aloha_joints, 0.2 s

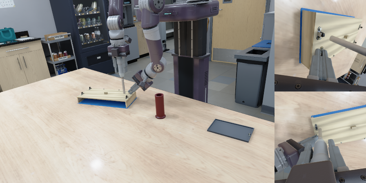R joints -26 48 37 73 -1 21 3, 438 -6 193, 2 0 -100, 42 -91 1, 36. L joints -8 85 29 77 128 54 77, 393 0 64, 28 -69 -67, 24 -63 74, 2. Torso joints 907. Base. Camera 1031 804 487, -59 -70 -39, -73 67 -10
[-0.131, 1.488, 0.500, 1.349, 2.226, 0.943, 1.349, 0.02, -0.457, 0.842, 0.637, 1.278, -0.022, 0.361, 0.044, 0.38, 0.907, 0.000, 0.000, 0.000]

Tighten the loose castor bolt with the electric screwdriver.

[-0.075, 1.421, 0.536, 1.421, 2.197, 0.959, 1.301, 0.00, -0.455, 0.831, 0.645, 1.289, -0.024, 0.352, 0.038, 0.00, 0.907, 0.000, 0.000, 0.000]
